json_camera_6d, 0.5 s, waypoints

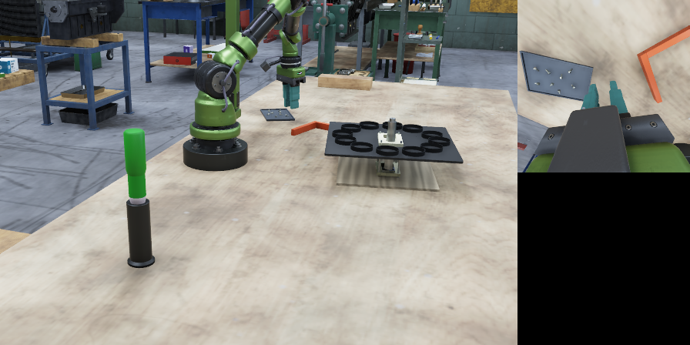R 106 -223 1964, 4 93 36, 53 28 -80, 24. Camera 504, 1 -94 -33
{"arm": {"position": [0.106, -0.223, 1.964], "rotation": [0.844, -0.221, 0.488, 0.535, 0.284, -0.796], "gripper": 0.024}}

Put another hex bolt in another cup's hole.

{"arm": {"position": [0.055, -0.208, 2.021], "rotation": [0.469, -0.354, 0.809, 0.883, 0.168, -0.438], "gripper": 0.024}}
